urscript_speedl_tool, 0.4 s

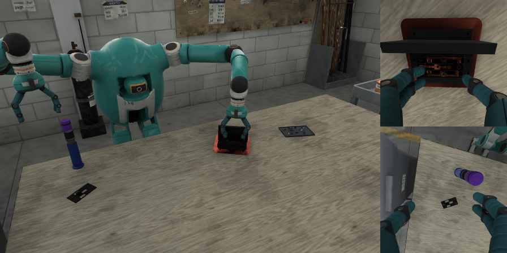R -542 375 833, 0 100 0, 74 0 67, 99, tips 0 -59 145, 12 58 147, -12 58 147. L 182 597 1027, -5 100 -4, 97 4 -25, 63, tips 0 41 146, 12 -39 147, -12 -39 147. Base. Camera 664, -1 47 88, 100 3 0

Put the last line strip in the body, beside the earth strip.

speedl(in_tool([0.000, 0.000, 0.000, 0.00, 0.00, 0.00]), a=5) # right
rq_move(53) # right
set_thumb([0.000, 0.000, 0.000]) # right
set_index([0.000, 0.000, 0.000]) # right
set_middle([0.000, 0.000, 0.000]) # right
speedl(in_tool([-0.058, -0.005, -0.076, 0.00, 0.00, 0.00]), a=5) # left
rq_move(83) # left
set_thumb([0.000, 0.006, 0.000]) # left
set_index([0.000, -0.007, 0.000]) # left
set_middle([0.000, -0.008, 0.000]) # left
set_base([0.000, 0.000, 0.000])
